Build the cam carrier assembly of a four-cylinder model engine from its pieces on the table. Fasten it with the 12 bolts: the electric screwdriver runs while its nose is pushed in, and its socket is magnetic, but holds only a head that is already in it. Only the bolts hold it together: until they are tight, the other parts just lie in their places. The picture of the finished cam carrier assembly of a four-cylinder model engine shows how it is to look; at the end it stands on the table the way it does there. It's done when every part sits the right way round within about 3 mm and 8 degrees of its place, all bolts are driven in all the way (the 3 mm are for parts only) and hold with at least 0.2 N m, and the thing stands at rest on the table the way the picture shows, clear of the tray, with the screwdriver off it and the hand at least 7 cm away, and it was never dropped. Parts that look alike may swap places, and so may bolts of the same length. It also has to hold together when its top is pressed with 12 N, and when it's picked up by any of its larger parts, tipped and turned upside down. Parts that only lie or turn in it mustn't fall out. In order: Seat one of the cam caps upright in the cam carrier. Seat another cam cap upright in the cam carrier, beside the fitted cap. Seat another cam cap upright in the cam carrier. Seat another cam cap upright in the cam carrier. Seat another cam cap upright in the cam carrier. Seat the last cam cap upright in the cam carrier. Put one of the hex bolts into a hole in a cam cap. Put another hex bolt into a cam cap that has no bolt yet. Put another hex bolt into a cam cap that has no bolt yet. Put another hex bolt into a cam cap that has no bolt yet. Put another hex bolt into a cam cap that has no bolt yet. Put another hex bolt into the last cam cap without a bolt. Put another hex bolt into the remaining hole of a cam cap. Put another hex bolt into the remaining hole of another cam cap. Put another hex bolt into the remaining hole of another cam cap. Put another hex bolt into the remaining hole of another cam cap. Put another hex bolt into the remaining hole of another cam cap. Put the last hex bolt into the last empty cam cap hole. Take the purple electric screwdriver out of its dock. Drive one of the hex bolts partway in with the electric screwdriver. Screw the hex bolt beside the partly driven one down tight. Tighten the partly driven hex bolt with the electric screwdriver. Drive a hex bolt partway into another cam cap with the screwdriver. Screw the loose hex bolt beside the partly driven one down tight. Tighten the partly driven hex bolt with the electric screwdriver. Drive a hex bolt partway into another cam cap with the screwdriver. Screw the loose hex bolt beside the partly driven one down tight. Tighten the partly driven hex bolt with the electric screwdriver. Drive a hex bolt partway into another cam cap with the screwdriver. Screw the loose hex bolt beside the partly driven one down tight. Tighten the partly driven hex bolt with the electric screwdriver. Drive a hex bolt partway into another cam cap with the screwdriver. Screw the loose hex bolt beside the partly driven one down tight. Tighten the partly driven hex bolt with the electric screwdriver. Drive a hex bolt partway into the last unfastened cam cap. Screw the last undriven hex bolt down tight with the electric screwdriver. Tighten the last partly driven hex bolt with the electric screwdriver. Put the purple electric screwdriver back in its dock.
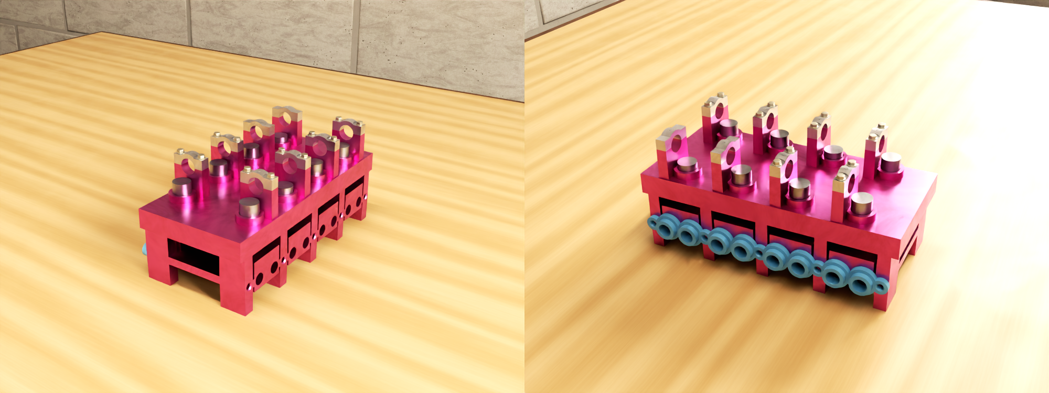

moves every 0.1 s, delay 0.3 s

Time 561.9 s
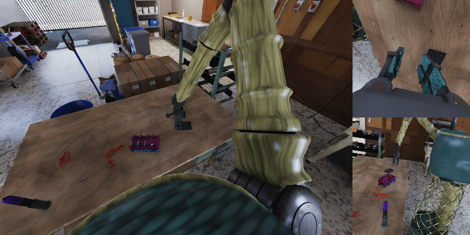C546 R512667389500600500498500600044e558498367 E473547

R553500509
R554499509e549504489
R554499508
R553500507e547505485
R554500507e546506483
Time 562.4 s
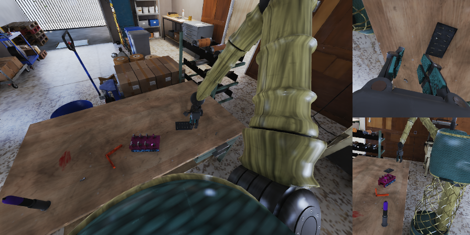C546 R541667393500600500497500600044e585500362 E473547

R555499507
R553500507e543508480
R551502507
R547508506e531512487
R542516505
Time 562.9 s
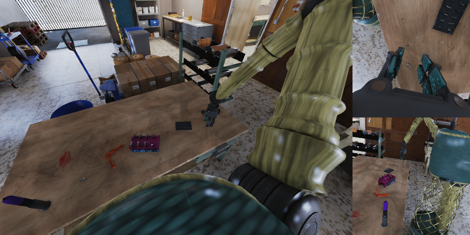C546 R571667397500600500497500600044e612505352 E473547

R536526505
R529532504e512526507
R521532503
R513528501e501521512
R507520501
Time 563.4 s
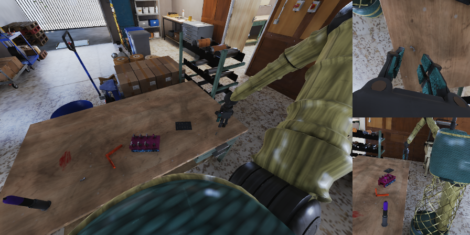C546 R594676400500600500498500600044e626516349 E473547

R503512501
R501505499
hold
hold
hold
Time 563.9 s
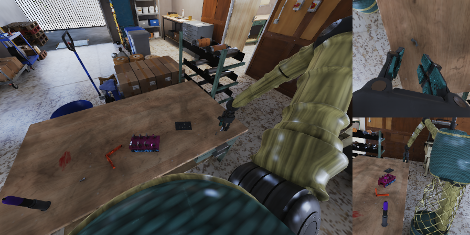C547 R599688401500600500497500600044e626523352 E473547

hold
R500500500
hold
hold
hold
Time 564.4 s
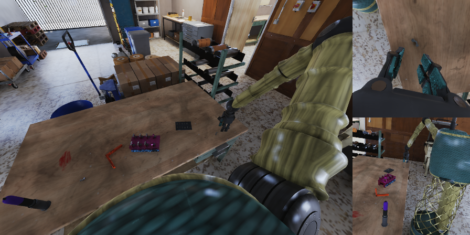C546 R600688401500600500497500600044e627523353 E473547

hold
hold
hold
hold
hold
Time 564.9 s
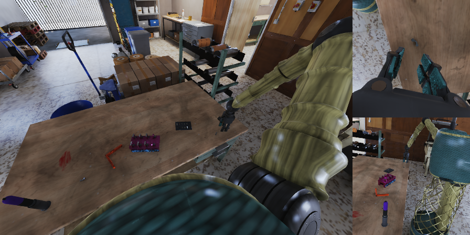C546 R599688401500600500497500600044e627523353 E473547

hold
hold
hold
hold
hold
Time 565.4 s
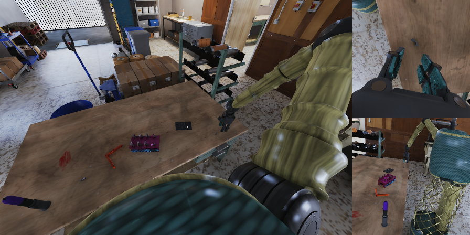C546 R599688401500600500498500600044e627523353 E473547

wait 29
R499500500500501500500
R495503501500505500500
R491508502500510500500e487503512
R484515504500518500500
R479520505500524500500e466508528
R477523505500527500500
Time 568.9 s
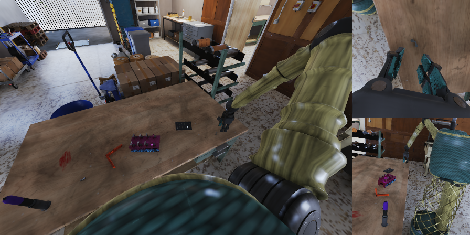C546 R597690402500600500505500600044e624524356 E473547

R479522504500526500500
R485516503501520500500
R491509502501512500500
R495503500500506501500
hold
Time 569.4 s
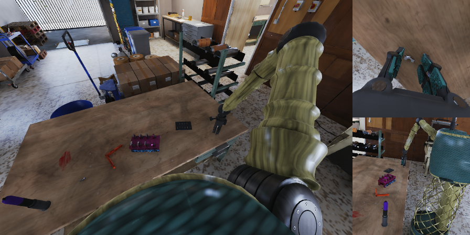C547 R588701404501600499547500588044e606529369 E473547

hold
hold
hold
hold
hold
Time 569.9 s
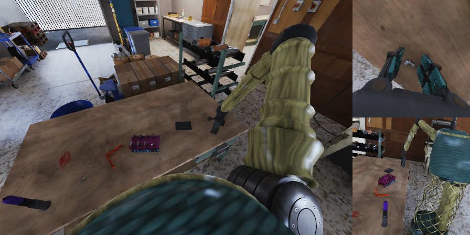C546 R586702404500600499552501586044e606530370 E473547

hold
R500500500
hold
hold
hold
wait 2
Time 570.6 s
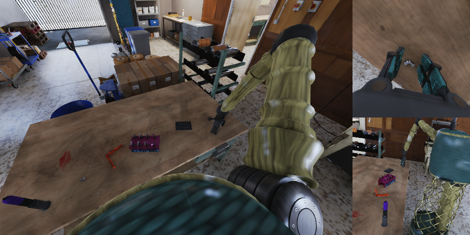C546 R587702404500600499552501586044e606531370 E473547

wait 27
R499500499
R499502500
R499504500501499500500
R500505500e490502506
R500507499
R500508500
R500507500
R500505500
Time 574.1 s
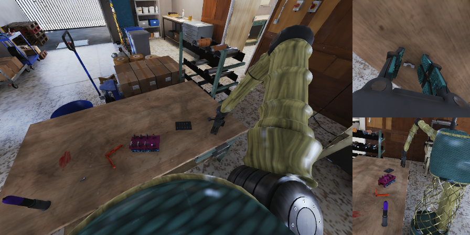C546 R587704404500600500551500586044e603532372 E473547

R499503500500499500500
R499501500
R499500500
hold
R500500500500500499489
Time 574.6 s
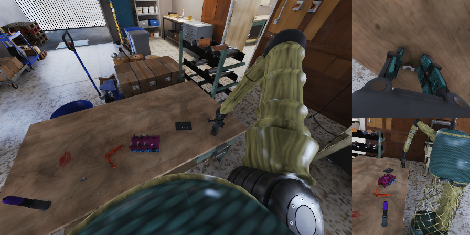C546 R587708404500600500550500587044e603535373 E473547

hold
R499499500500500500500
hold
R500500499
R500500499500500500494
